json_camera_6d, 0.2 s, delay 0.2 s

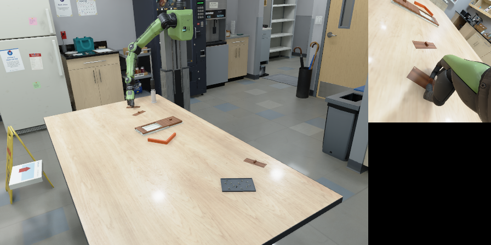R -420 -125 2302, 5 92 39, 3 39 -92, 5, tips 18 33 106, 18 62 107, 7 44 64, -10 41 57. Base. Camera 778, -4 -92 -40
{"arm": {"position": [-0.420, -0.125, 2.302], "rotation": [0.999, -0.053, 0.006, 0.027, 0.393, -0.919], "gripper": 0.005, "thumb": [0.018, 0.033, 0.106], "index": [0.018, 0.062, 0.107], "middle": [0.007, 0.044, 0.064], "ring": [-0.010, 0.041, 0.057]}, "base": [0.000, 0.000, 0.000]}

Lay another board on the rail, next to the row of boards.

{"arm": {"position": [-0.421, -0.128, 2.301], "rotation": [0.998, -0.060, 0.004, 0.027, 0.397, -0.917], "gripper": 0.000, "thumb": [0.018, 0.039, 0.103], "index": [0.019, 0.056, 0.104], "middle": [0.007, 0.044, 0.063], "ring": [-0.010, 0.042, 0.056]}, "base": [0.000, 0.000, 0.000]}
